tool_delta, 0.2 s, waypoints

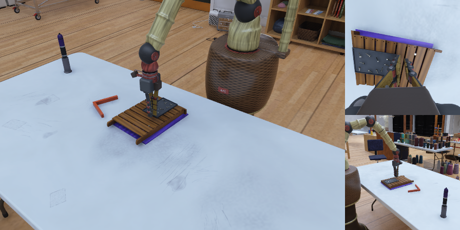R -93 748 1084, -1 100 -1, -47 -1 -88, 11. Base. Camera 828, 0 58 82, 100 0 0

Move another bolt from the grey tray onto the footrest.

R503453499501500500500 B500500500
